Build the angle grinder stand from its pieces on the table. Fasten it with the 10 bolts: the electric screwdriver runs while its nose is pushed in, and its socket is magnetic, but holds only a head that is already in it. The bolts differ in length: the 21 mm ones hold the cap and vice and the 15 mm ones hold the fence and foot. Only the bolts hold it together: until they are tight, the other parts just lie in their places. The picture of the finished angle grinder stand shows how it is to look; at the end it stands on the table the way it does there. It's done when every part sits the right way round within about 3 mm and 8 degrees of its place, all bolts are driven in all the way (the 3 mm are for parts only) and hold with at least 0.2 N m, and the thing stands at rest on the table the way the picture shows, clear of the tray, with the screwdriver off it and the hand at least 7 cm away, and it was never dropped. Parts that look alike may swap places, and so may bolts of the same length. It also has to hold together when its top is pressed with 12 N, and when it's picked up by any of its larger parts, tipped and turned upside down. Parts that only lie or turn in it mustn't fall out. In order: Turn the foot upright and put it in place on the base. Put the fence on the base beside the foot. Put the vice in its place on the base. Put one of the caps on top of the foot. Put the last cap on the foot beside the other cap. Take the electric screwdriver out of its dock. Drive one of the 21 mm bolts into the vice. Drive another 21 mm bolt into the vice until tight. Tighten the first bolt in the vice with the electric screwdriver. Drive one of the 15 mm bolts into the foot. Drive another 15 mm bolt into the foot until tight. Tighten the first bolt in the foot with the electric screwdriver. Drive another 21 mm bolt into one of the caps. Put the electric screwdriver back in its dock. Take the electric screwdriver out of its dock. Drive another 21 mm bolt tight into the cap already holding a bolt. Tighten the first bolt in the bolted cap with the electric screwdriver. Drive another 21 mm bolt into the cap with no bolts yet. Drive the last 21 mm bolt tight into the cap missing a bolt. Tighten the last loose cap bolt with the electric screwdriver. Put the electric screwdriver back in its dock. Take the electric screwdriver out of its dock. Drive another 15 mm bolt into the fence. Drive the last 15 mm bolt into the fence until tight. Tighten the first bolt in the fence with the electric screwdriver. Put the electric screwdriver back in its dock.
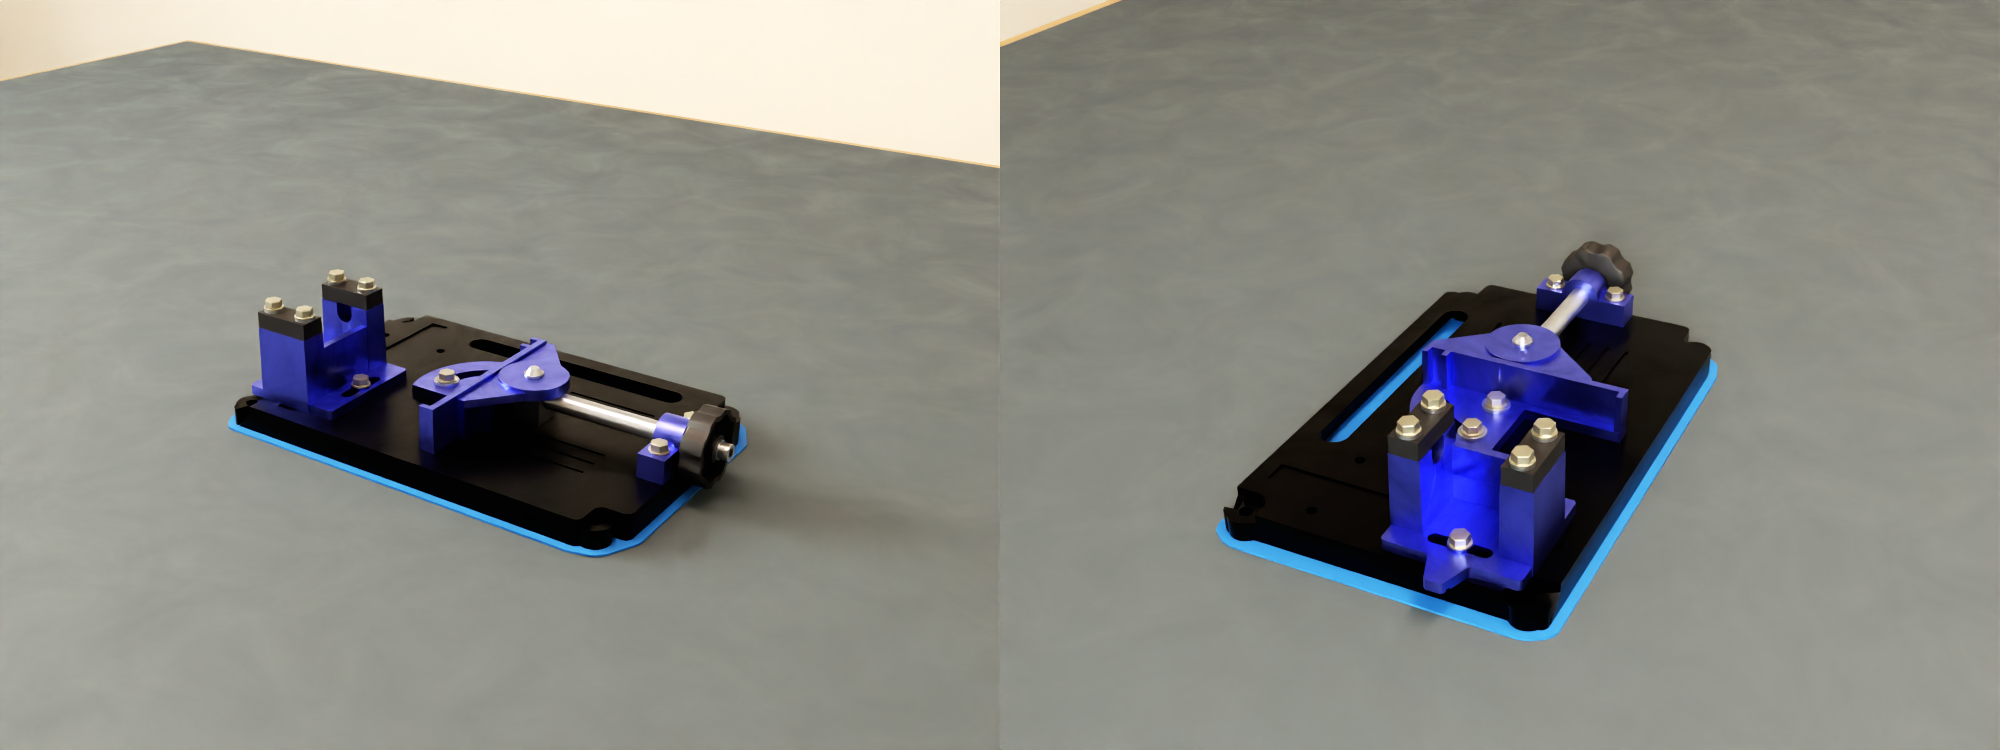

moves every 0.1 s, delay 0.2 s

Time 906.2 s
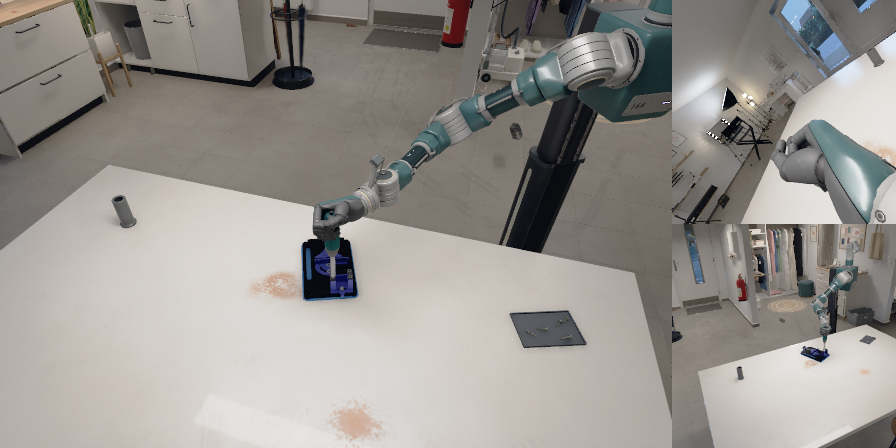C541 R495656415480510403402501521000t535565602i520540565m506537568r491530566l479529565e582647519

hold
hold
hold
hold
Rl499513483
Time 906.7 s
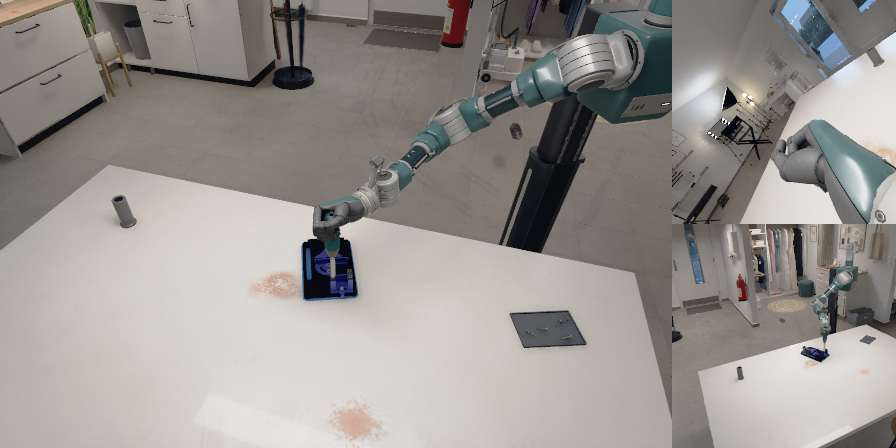C541 R495657415480510403402501520000t535565602i520540565m506537568r491530566l479528565e582647519

hold
hold
hold
hold
hold
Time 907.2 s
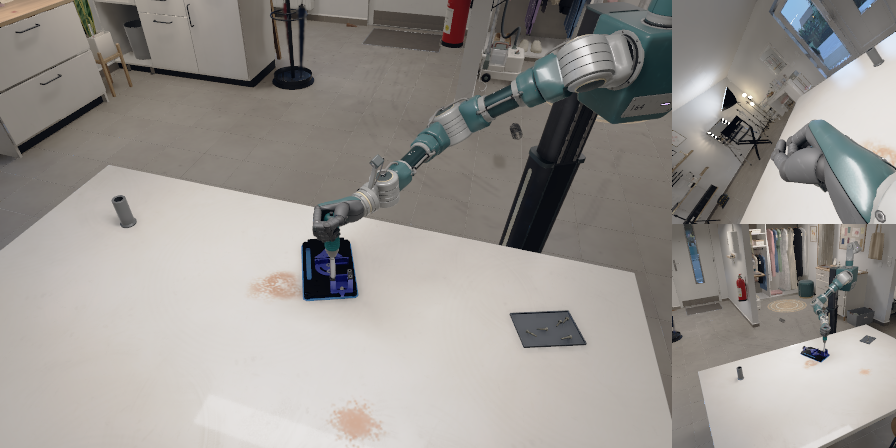C541 R495657415480510403402501520000t535565602i520540565m506537568r491530566l479529565e582647519

hold
Ri500506492
hold
hold
hold
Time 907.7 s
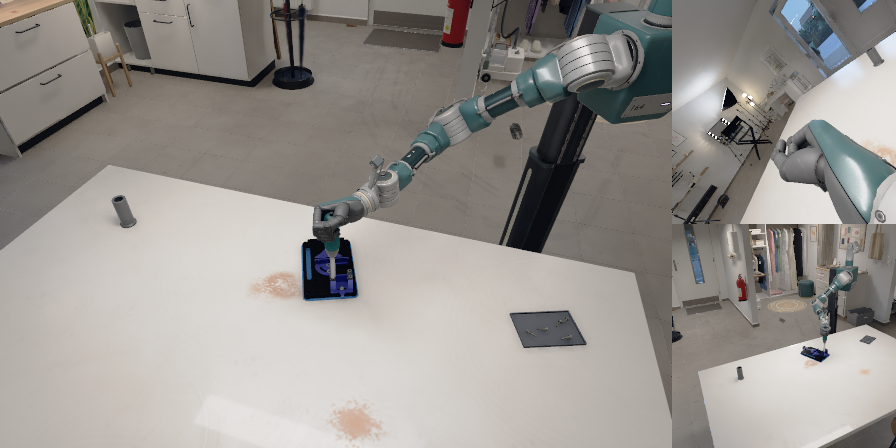C541 R495657415480510403402501521000t535565602i520540565m506537568r491530566l479529565e582647519

hold
Rr499511486
Rm499505488
hold
hold
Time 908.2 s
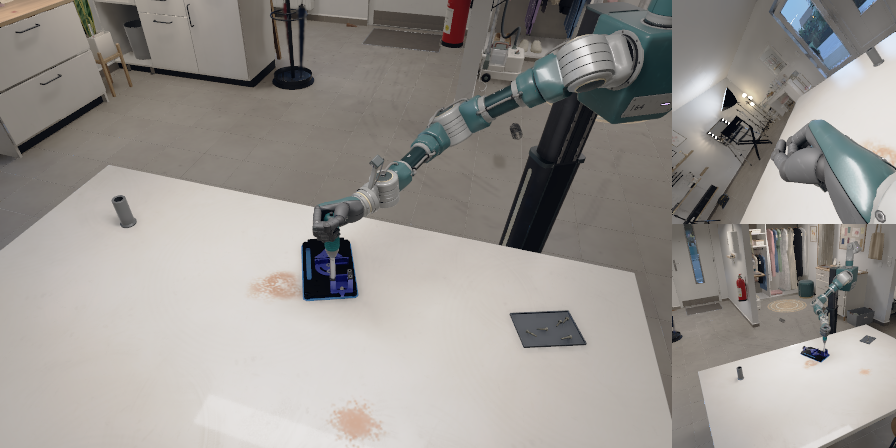C541 R495657415480510403402501521000t535565602i520540565m506537568r491530566l479529565e582647519

hold
hold
hold
hold
hold
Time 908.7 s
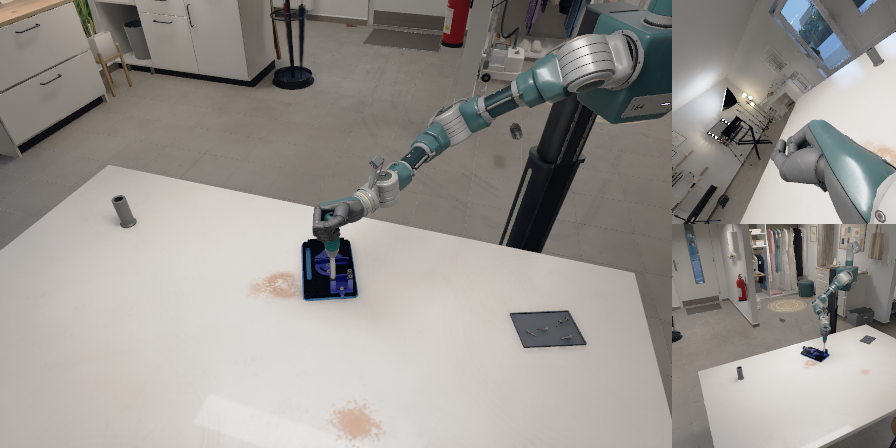C541 R495657415480510403402501521000t535565602i520540565m505537568r491530566l479529565e582647519

hold
hold
hold
Ri499506492m500505487
hold
hold
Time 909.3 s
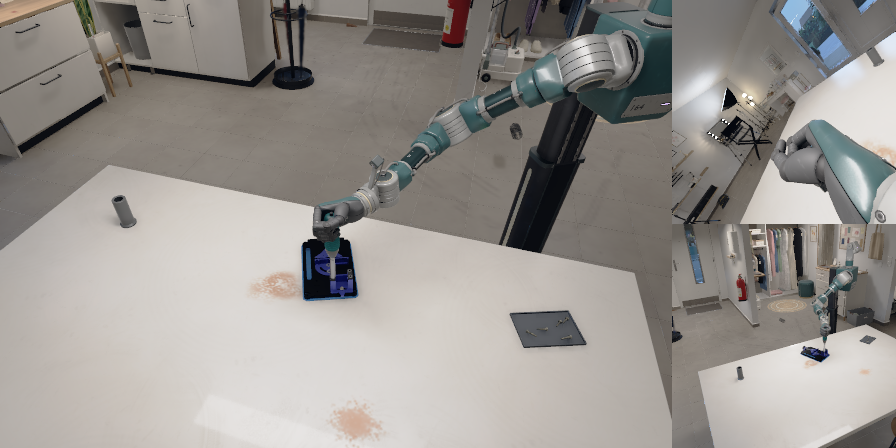C541 R495657415480510403402501521000t535565602i520540565m505537568r491530566l479529565e582647519

Rr498510486
hold
hold
hold
hold
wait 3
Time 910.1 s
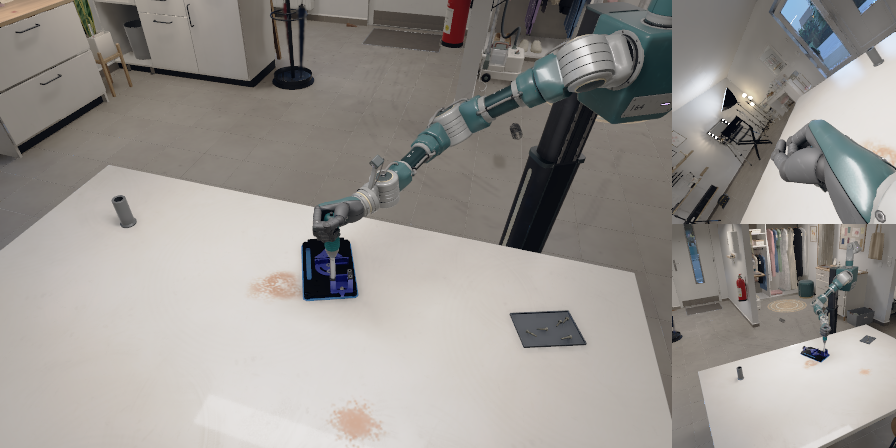C541 R495657415480510403402501521000t535565602i520540565m505537568r491530566l479529565e582647519

hold
Rr499511486
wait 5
Ri500506492
hold
hold
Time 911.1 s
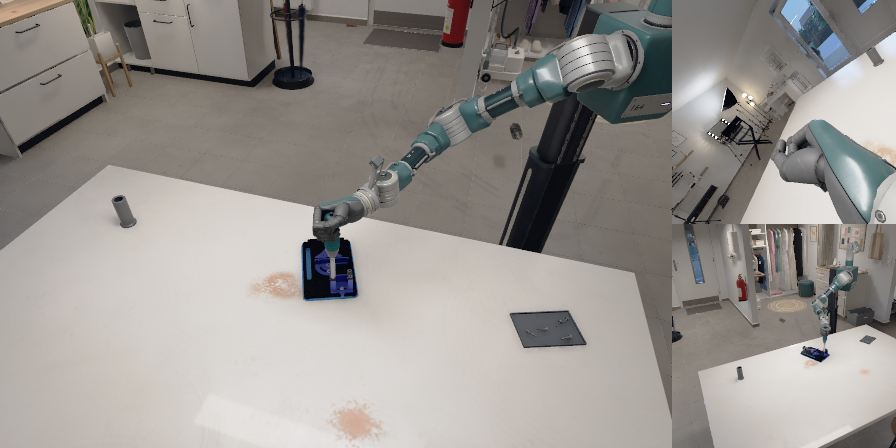C541 R495657415480510403402501521000t535565602i520540565m505537568r491530566l479529565e582647519

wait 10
Rr499511486
hold
hold
hold
hold
hold
hold
hold
Rm500505488
hold
hold
hold
hold
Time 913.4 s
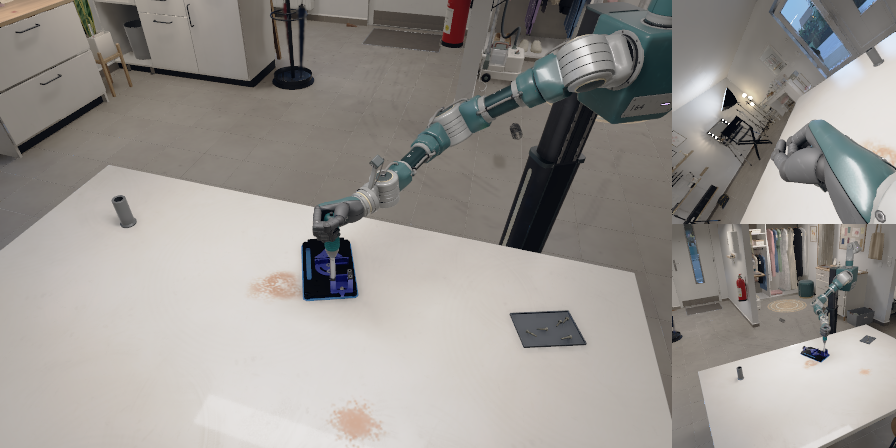C541 R495657415480510403402501521000t535565602i520540565m506537568r491530566l479529565e582647519

hold
hold
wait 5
Rl499512482
hold
hold
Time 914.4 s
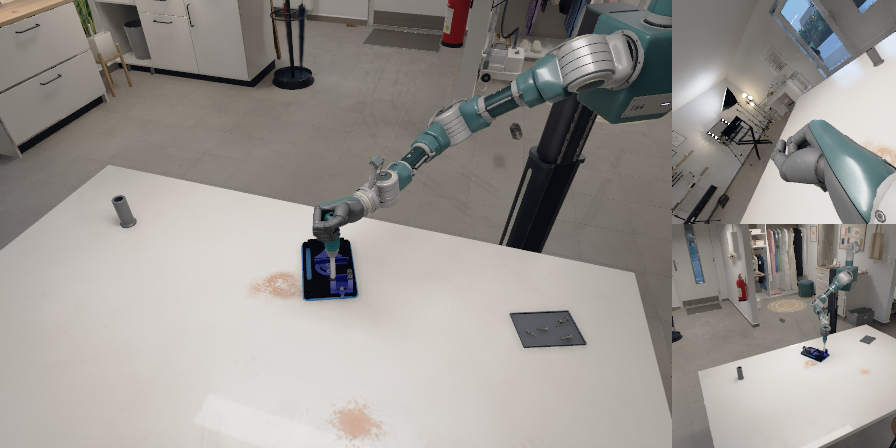C541 R495657415480510403402501521000t535565602i520540565m506537568r491530566l479529565e582647519

hold
hold
hold
Rm500505487
hold
hold
Ri499506492
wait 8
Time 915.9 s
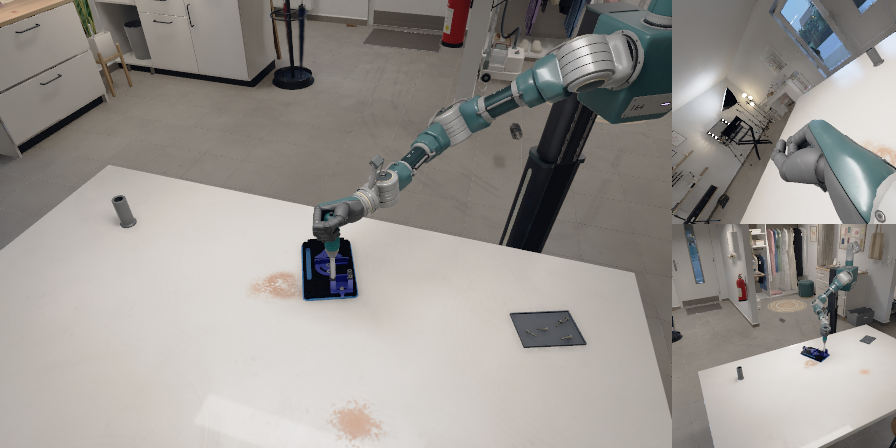C541 R495657415480510403402501521000t535565602i520540565m506537568r491530566l479528565e582647519

hold
hold
hold
Rr499510485
hold
hold
Rl499513483
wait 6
Rr498510486
hold
Rl498512483
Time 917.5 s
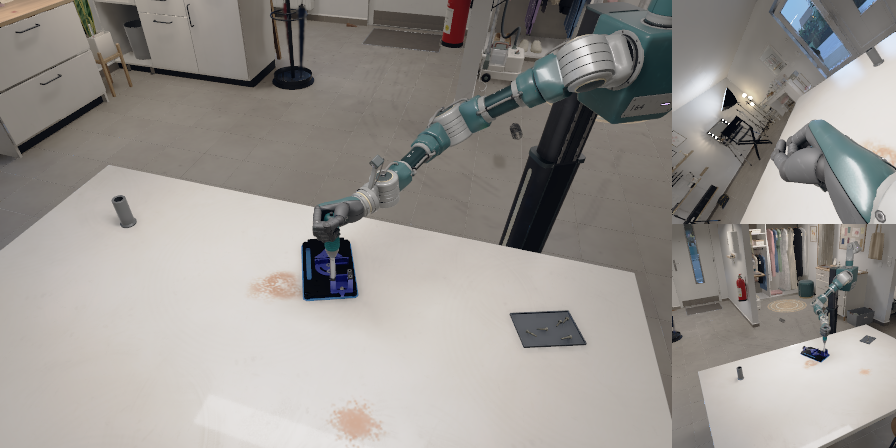C541 R495657415480510403402501521000t535565602i520540565m506537568r491530566l479529565e582647519

hold
Rm499505488
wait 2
Rr499510486
hold
R501500501l499513483
R501495501500500500500
R501489500501500500500
R501482499501500500500m500505487
R502475500
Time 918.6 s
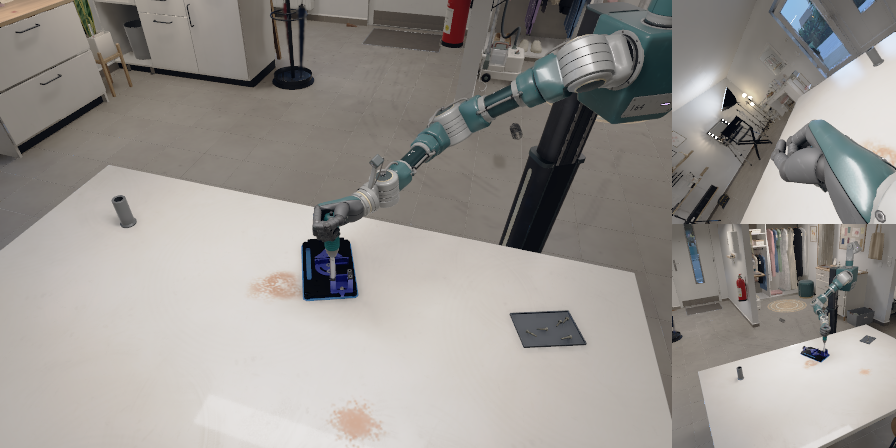C541 R495656415480510403402501521000t535565602i520540565m505537568r491530566l479529565e582646520

R503478500i500506492e492488503
R502485500r500511486
R502492499
hold
hold
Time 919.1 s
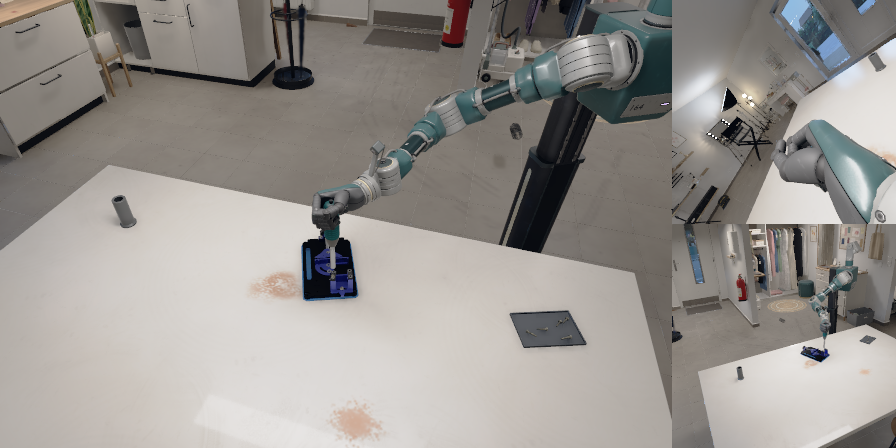C541 R495648415479511403402501521000t535565602i520540565m505537568r491530566l479529565e579641523

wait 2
Rm500505487r499510486l500513482
Rl499512482 B499499501
B496497502
B491493504
B486489506
B481484509
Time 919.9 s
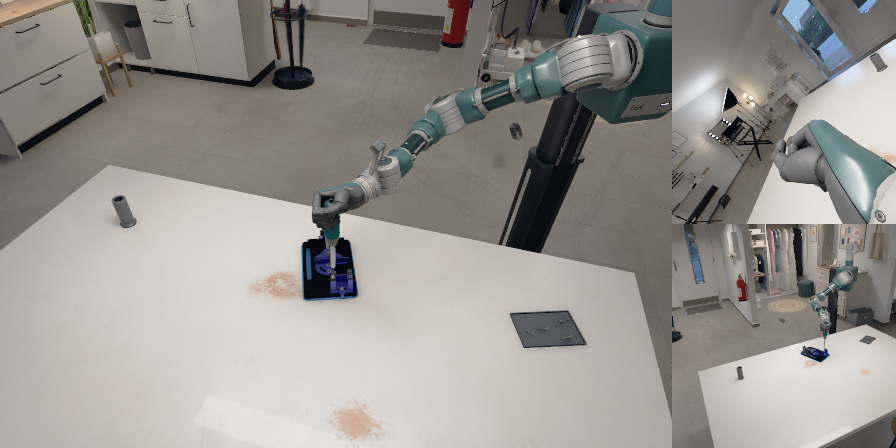C541 R495647415480511403402501520000t535565602i520540565m505537568r491530566l479528565e577641523

B476481511
Rr498510486 B472477513
B468474515
B465471517
B461468519
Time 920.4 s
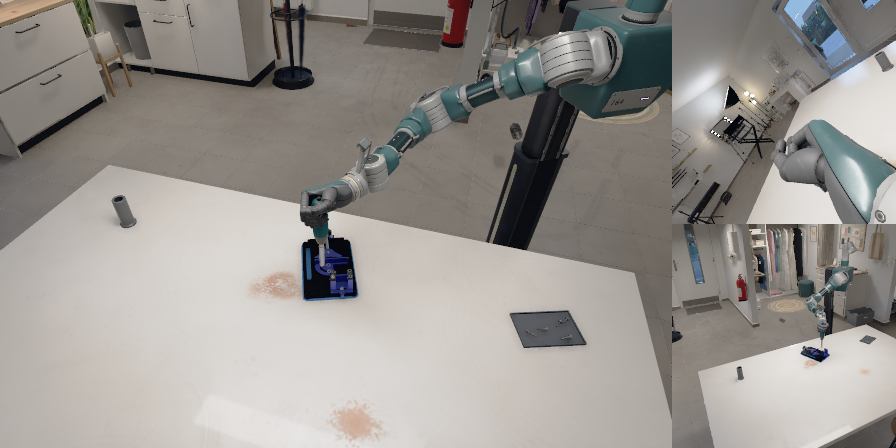C541 R487647417483511402401501517000t535565602i520540565m505537568r491530566l479528565e564641529

B457465520
B454462522
B451459523
B449457524
R501499500r499511486 B446455525
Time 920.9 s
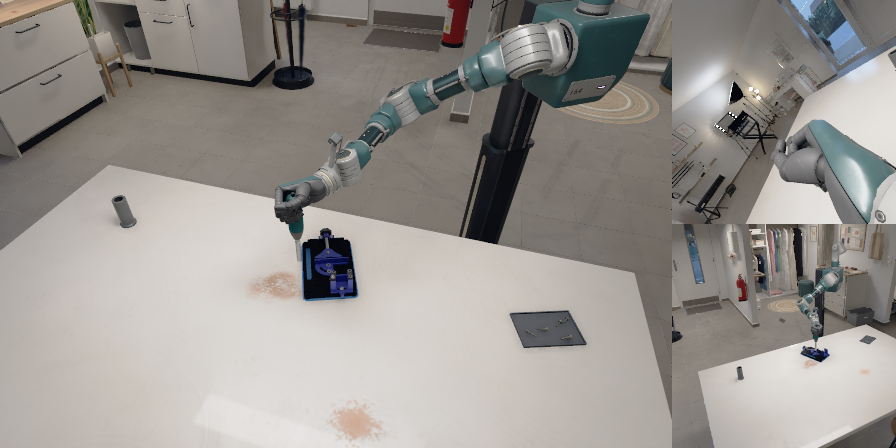C541 R473647421490511401400501510000t535565602i520540565m505537568r491530566l479528565e541641538

B444453527
B442452528
B441450529
B440450529
Rm501505488 B439449529
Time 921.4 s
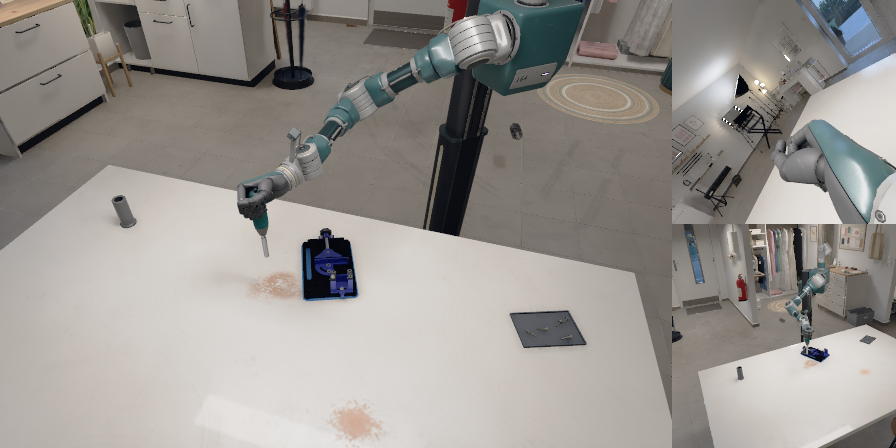C541 R452647424500511401400501501000t535565602i520540565m505537568r491530566l479528565e509641547

Ri500506493 B439449529
B439448529
B440449529
B440450529
Rm500505488 B441451528
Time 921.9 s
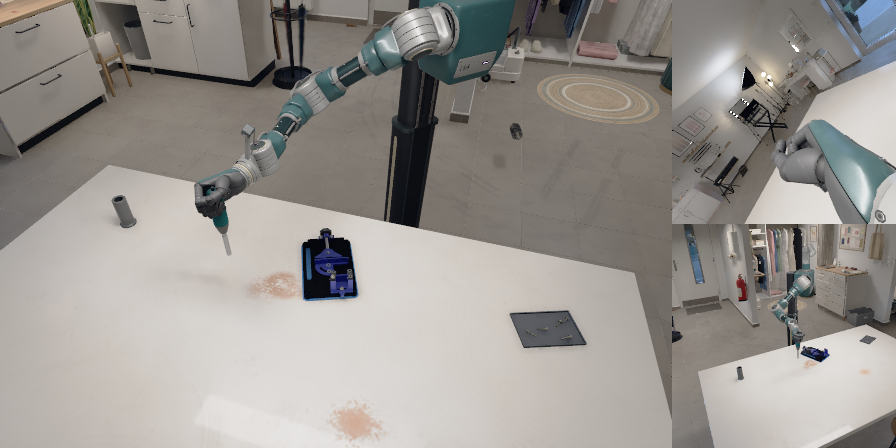C541 R430647425510510401400501490000t535565602i520540565m506537568r491530566l479528565e474641553

Rr499511486 B442452527
B444453526
B447455526
Rm499505487 B449457525
Rl499513483 B452460523
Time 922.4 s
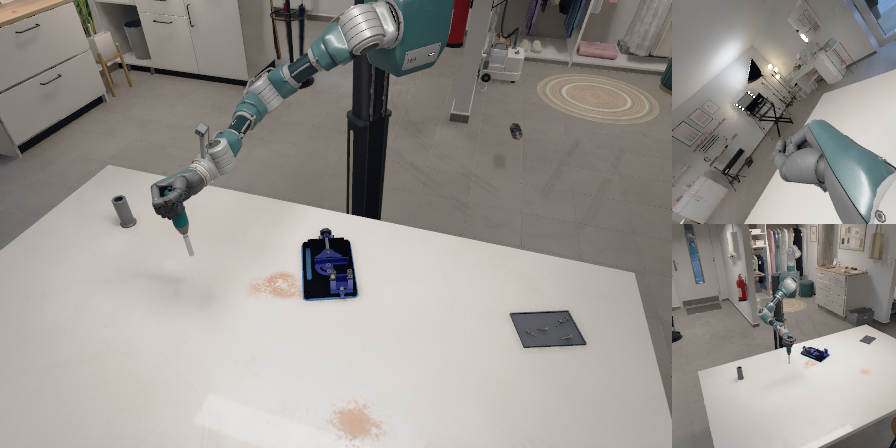C541 R409647424519510402402501481000t535565602i520540565m506537568r491530566l479528565e441641555

B454463522
B458466520
B461468518
B465471516
B469474515
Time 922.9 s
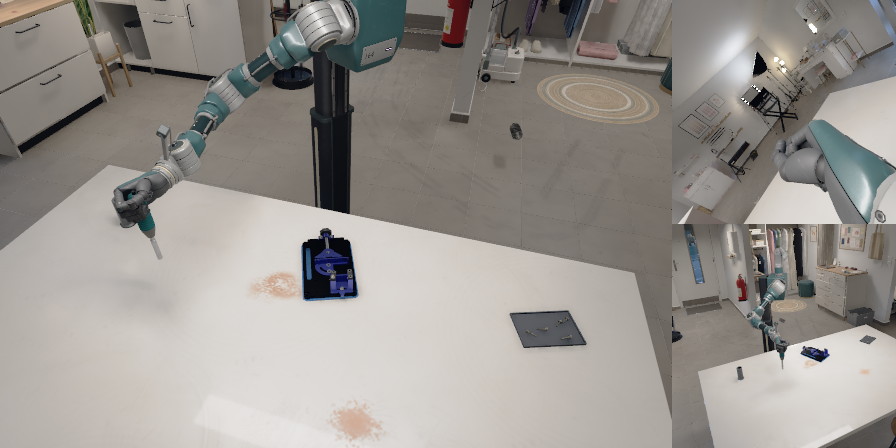C541 R393647422527510404404501473000t535565602i520540565m505537568r491530566l479529565e415641555

B474478513
B478482511
B482486508
Rm500505487 B486490506
B491493504
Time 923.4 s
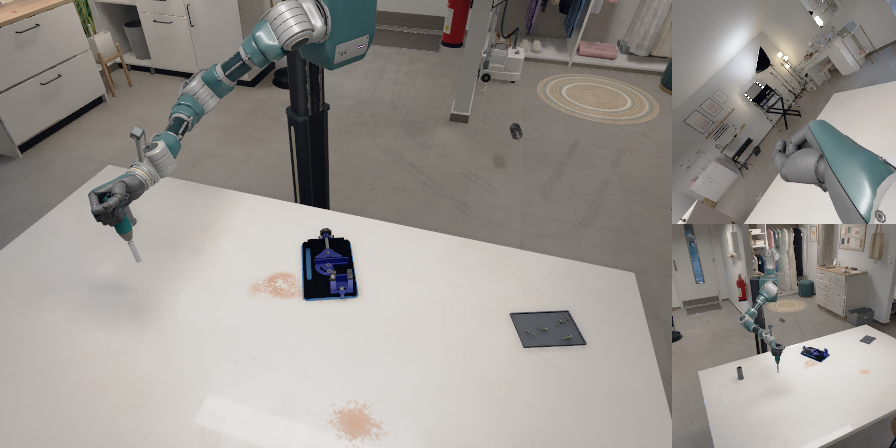C541 R383647419532510406405501468000t535565602i520540565m505537568r491530566l479529565e400641554

hold
hold
Rl498512483
hold
hold
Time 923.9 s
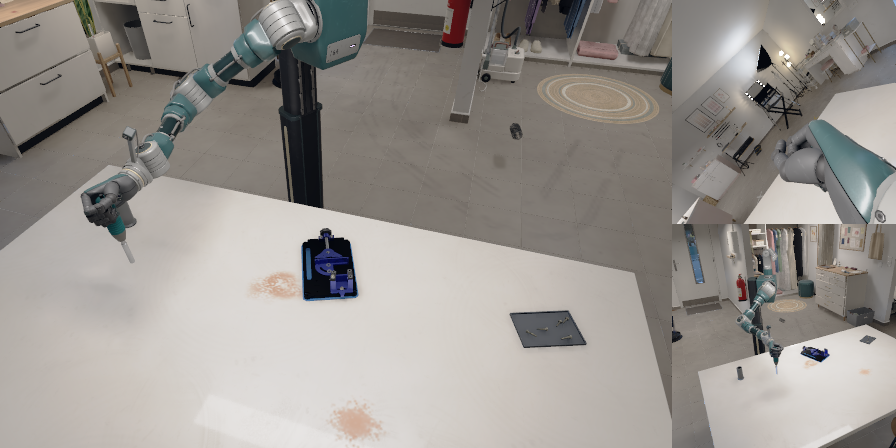C541 R381647419532511406405501468000t535565602i520540565m505537568r491530566l479529565e397641554

hold
hold
hold
Rr499510485l499513483
hold
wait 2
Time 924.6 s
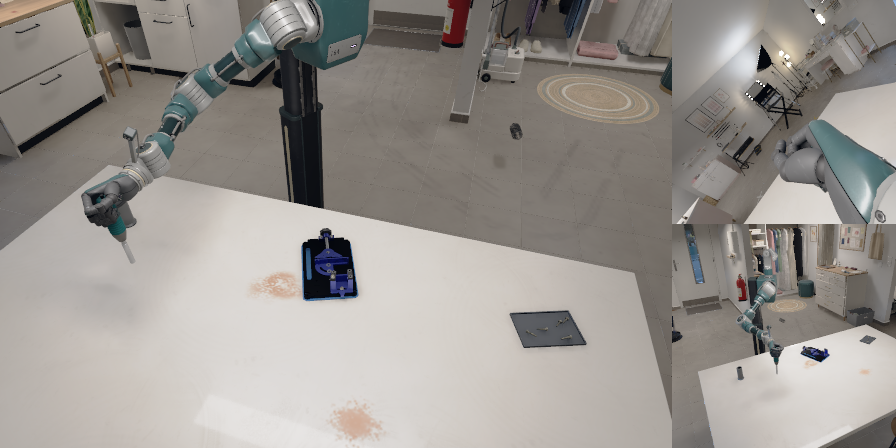C541 R381647419532510406405501468000t535565602i520540565m505537568r491530566l479529565e397641554

hold
hold
hold
hold
Ri501506492
Rm501505488
hold
hold
hold
Ri500506492m500505488
hold
Rm499505488
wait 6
Rl499512482
hold
hold
hold
hold
hold
Rr499511486
hold
hold
hold
Rm500505487
hold
hold
R501495501
R501489500
R502484500501500501500
R502482500502500503500
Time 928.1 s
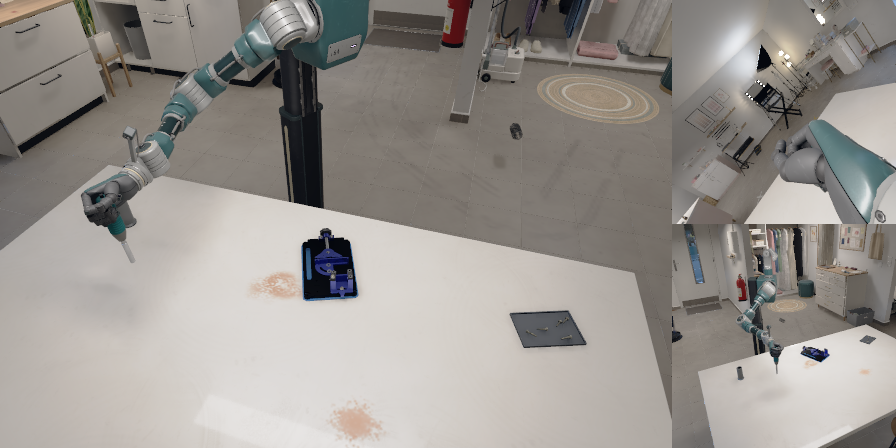C541 R381646419532510406405501468000t535565602i520540565m506537568r491530566l479528565e396640554

R501484501505500508500
R499488502508500513500r498510486
R499492504509499517500
R499494505510499518500l499513483
R498496505510499519500
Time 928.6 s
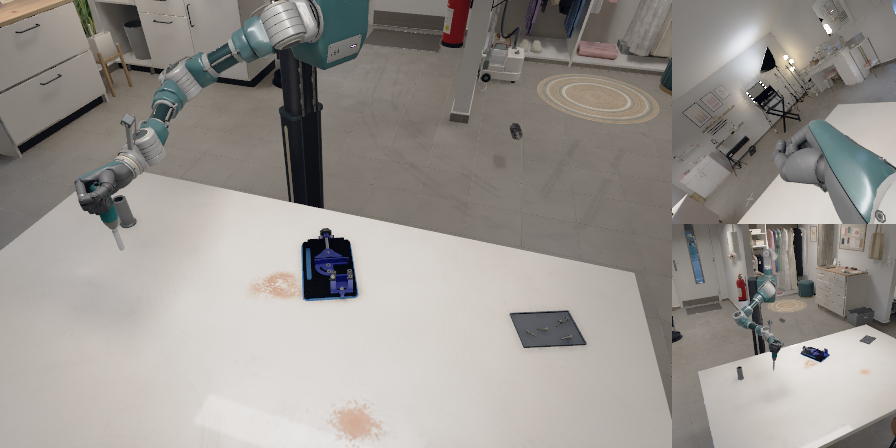C541 R380640419530523407406489467000t535565602i520540565m506537568r491530566l479528565e390628554

R498496505510499518500
R497497506510499518500
R497498507511499518500
R496499508511499519500
R496498508510499518500
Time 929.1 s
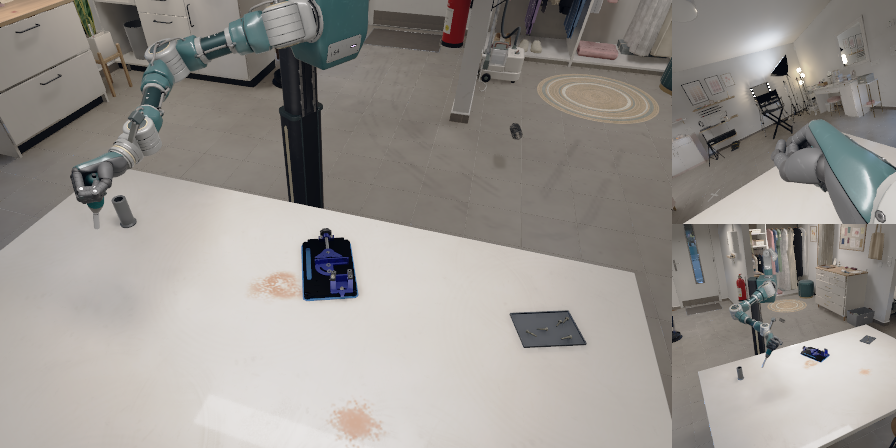C541 R378640422520546414414466462000t535565602i520540565m506537568r491530566l479529565e385613555

R495499509510499518500
R494499510511499518500
R494499511511498518500r499511486
R494500511511498518500
R493500511511498518500
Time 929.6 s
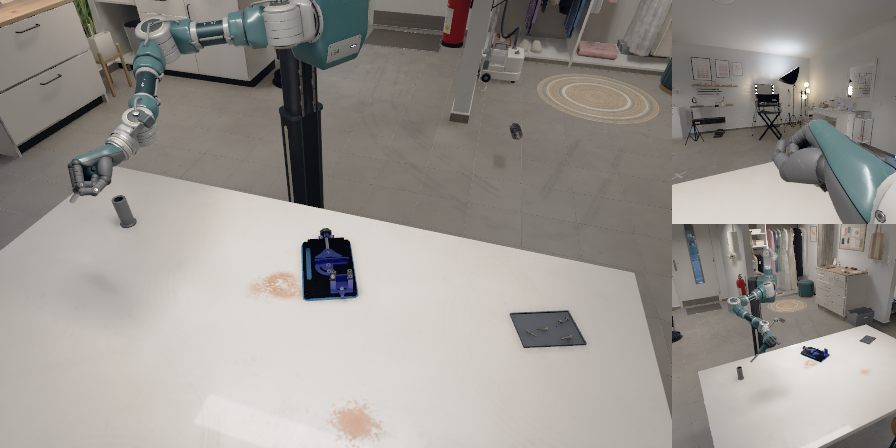C541 R374641427505564424428449452000t535565602i520540565m506537568r491530566l479529565e383599555

R493500511511498518500e500472494
R493499511512498518500i499506493l498512483
R493499512512498518500
R493500512512498518500
R492499512511498518500
